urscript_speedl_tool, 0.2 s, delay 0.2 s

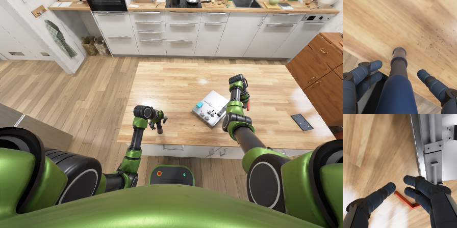R 525 742 497, 28 96 0, -53 16 83, 14, tips 0 -16 146, 12 15 147, -12 15 147. L -90 744 342, 0 100 0, 88 1 47, 62, tips 0 40 146, 12 -39 146, -12 -39 147. Base. Camera 876, 0 87 50, 100 0 0

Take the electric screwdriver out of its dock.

speedl(in_tool([0.000, 0.000, 0.000, 0.00, 0.00, 0.00]), a=5) # right
rq_move(227) # right
set_thumb([0.000, 0.000, 0.000]) # right
set_index([0.000, 0.000, 0.000]) # right
set_middle([0.000, 0.000, 0.000]) # right
speedl(in_tool([-0.002, 0.003, 0.011, 0.00, 0.00, 0.00]), a=5) # left
rq_move(130) # left
set_thumb([0.000, 0.000, 0.000]) # left
set_index([0.000, 0.000, 0.000]) # left
set_middle([0.000, 0.000, 0.000]) # left
set_base([0.000, 0.000, 0.00])
